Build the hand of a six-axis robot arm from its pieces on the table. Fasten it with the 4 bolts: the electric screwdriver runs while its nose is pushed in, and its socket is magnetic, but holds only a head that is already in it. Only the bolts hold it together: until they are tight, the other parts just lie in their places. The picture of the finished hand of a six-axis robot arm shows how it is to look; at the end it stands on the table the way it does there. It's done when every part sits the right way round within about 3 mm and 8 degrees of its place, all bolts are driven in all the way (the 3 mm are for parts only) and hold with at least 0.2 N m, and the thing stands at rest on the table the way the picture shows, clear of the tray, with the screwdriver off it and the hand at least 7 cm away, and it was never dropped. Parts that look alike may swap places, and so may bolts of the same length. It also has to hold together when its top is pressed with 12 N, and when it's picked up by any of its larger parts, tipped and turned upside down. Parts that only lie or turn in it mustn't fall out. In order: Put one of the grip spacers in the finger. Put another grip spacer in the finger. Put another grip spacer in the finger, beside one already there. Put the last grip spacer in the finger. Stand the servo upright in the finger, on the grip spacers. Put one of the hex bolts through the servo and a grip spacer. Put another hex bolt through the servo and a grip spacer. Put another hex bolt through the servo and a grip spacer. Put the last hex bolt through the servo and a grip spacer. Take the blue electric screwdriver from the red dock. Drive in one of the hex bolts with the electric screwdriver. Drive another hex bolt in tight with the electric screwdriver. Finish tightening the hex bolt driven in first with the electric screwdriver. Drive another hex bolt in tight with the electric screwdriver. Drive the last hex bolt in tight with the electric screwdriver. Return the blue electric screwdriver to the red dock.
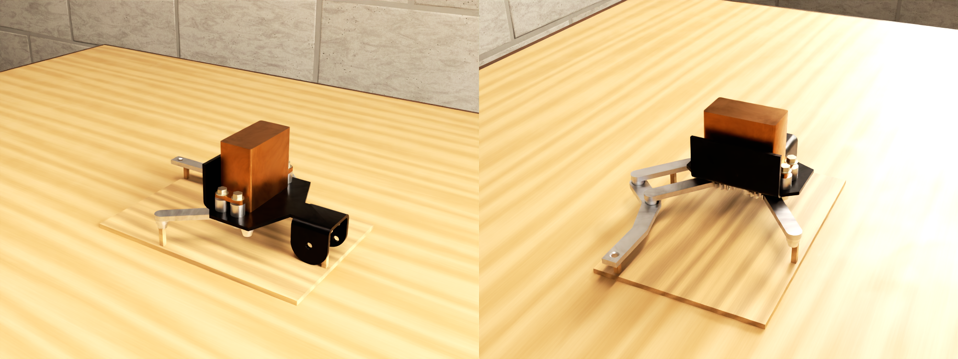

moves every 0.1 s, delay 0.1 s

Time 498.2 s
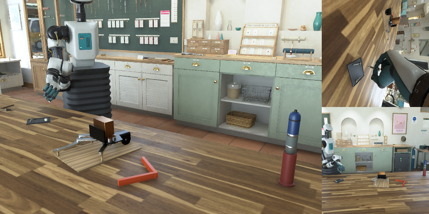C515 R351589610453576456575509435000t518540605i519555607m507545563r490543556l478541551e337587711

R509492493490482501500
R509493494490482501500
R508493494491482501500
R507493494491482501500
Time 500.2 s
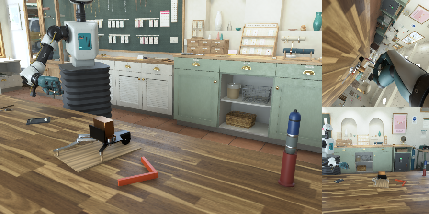C515 R371576590547522414585515550000t518540605i519555607m507545563r490543556l478541551e298573689

R505495495495489501500
R504496498497494501500
hold
R501498501499499500500
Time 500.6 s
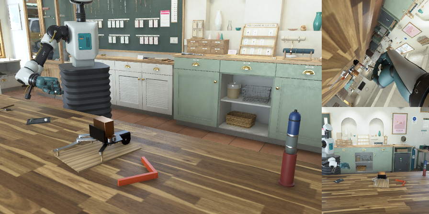C515 R373574587557518420578519560000t518540605i519555607m507545563r490543556l478541551e300571684

hold
R500498501
hold
Rt501504498
hold
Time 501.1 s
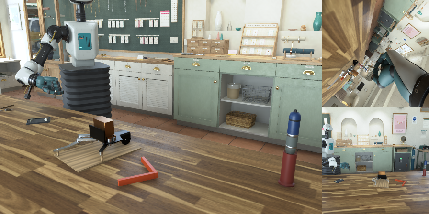C515 R373574587557517420578519560000t518540605i519555607m507545563r490543556l478541551e299570684

hold
B501500500
B506502500
B513504500
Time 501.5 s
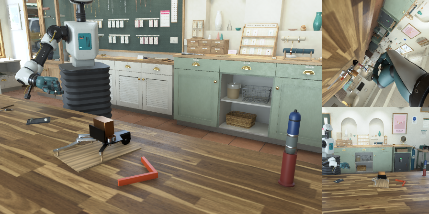C515 R373574587557517420578519560000t518540605i519555607m507545563r490543556l478541551e300570684

B520506501
B526508501
B531511501
B536512501
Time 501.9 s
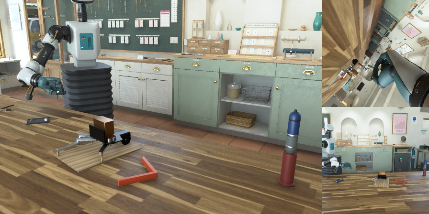C515 R380574581558517420578519560000t518540605i519555607m507545563r490543556l478541551e308570676

B541513501
B545515501
B548516502
B550516502
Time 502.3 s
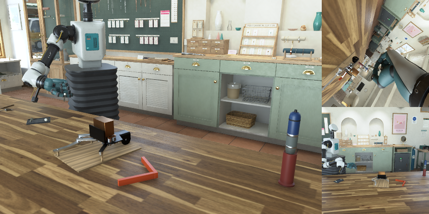C515 R394574567558517420578519560000t518540605i519555607m507545563r490543556l478541551e322570662

B551516502
B551517501
B551517501
B549516502
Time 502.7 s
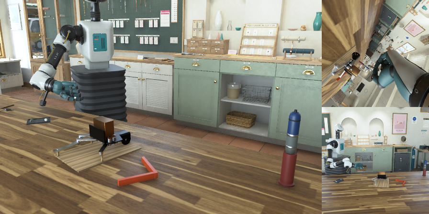C515 R411574551558517421577519561000t518540605i519555607m507545563r490543556l478541551e338570645

B547515502
B543514501
B538512501
B533511501
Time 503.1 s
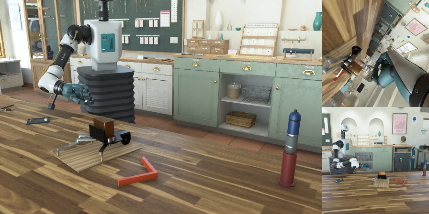C515 R426574537559517421577519561000t518540605i519555607m507545563r490543556l478541551e352570632

B528509501
B522507501
B515505501
B508503500
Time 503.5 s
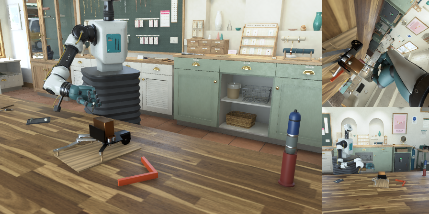C515 R435574529559517421577519561000t518540605i519555607m507545563r490543556l478541551e359570624

hold
hold
hold
hold
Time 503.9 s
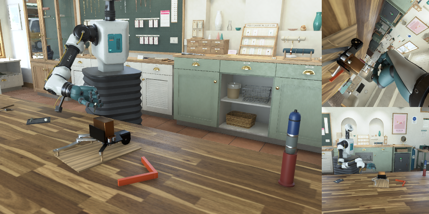C515 R435574528559517421577519561000t518540605i519555607m507545563r490543556l478541551e360570624

hold
hold
hold
hold
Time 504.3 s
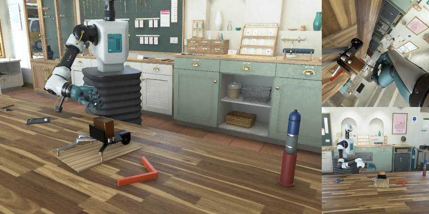C515 R436574528559517421577519561000t518540605i519555607m507545563r490543556l478541551e360570624

hold
hold
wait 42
R502500500
R506506497501500500500
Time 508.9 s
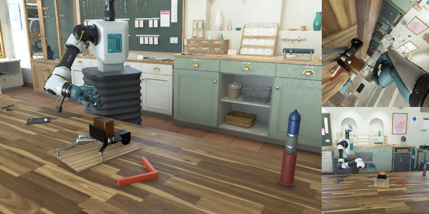C515 R436574528559517421577519561000t518540605i519555607m507545563r490543556l478541551e361571624

R509512494
R510518493501500499500
R508521494
R505519495
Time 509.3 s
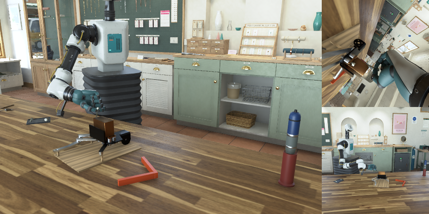C515 R439581525559518421577517562000t518540605i519555607m507545563r490543556l478541551e367572622

R504515496
R504511498
R504507499
hold
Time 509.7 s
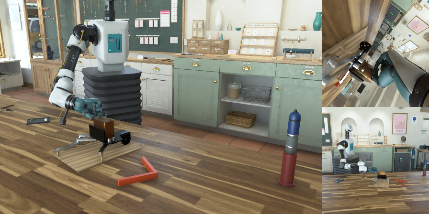C515 R441588523559518421577517562000t518540605i519555607m507545563r490543556l478541551e371572622

R501499500
hold
hold
hold
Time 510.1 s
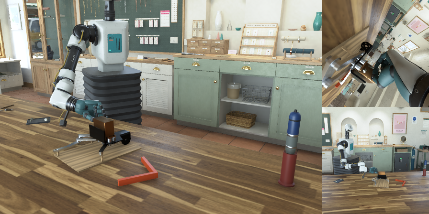C515 R441588523559518421577517562000t518539605i519555607m507545563r490543556l478541551e371572621

hold
hold
hold
hold
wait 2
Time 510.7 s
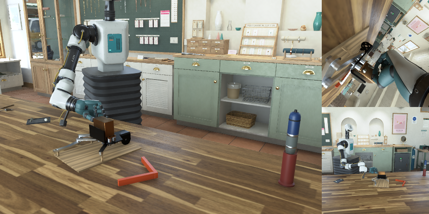C515 R441588523559518421577517562000t518539605i519555607m507545563r490543556l478541551e371572621

hold
Ri500496498
hold
hold
Ri501496498
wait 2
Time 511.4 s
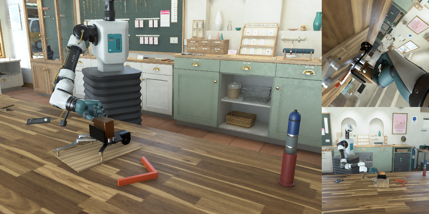C515 R441588523559518421577517562000t518540605i519555607m507545563r490543556l478541551e371572621

Rt500505498
hold
hold
hold
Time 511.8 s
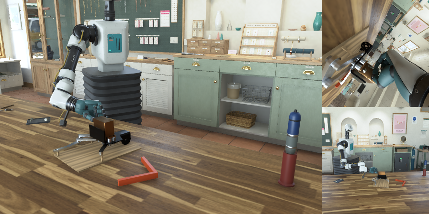C515 R441588523559518421577517562000t518540605i519555607m507545563r490543556l478541551e371572621

hold
hold
hold
hold
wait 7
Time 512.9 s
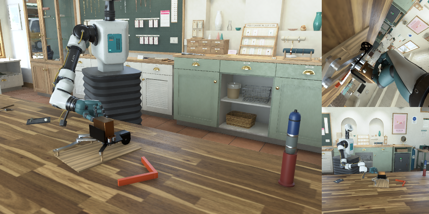C515 R441588523559518421577517562000t518540605i519555607m507545563r490543556l478541551e371572621

hold
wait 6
R500498502500500501500
R499499502500500503500
R498500502500500504500
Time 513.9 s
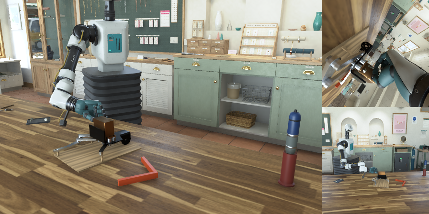C515 R441588523559518421577518562000t518540605i519555607m507545563r490543556l478541551e371572622

R499501502
R500502501
R500502501
R500500501
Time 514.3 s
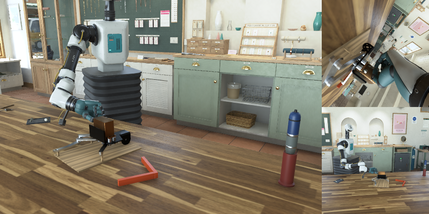C515 R440590523558520421576520562000t518540606i519555607m507545563r490543556l478541551e371573622

R500500502
R501500502
R502499502
R502498502
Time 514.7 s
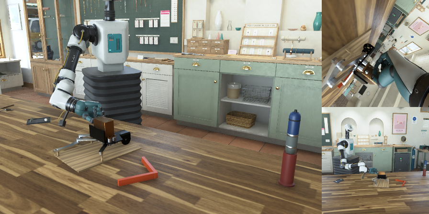C515 R440591523558520421576520562000t518540606i519555607m507545563r490543556l478541551e372573622

R502498503
R502498503
R502498503
R502498503
